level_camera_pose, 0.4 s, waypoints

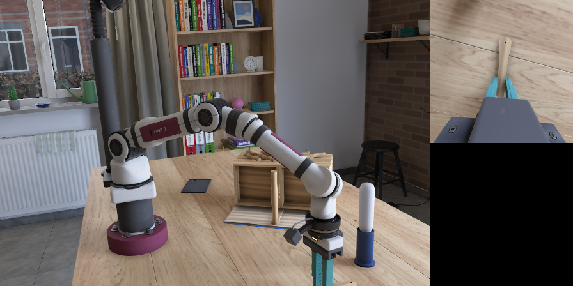R 198 510 712, -1 100 0, 42 0 -91, 17. Camera 523, -1 23 97, 100 6 0
R550627428499600500542500409017

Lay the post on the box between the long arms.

R550601433505600497512497401000
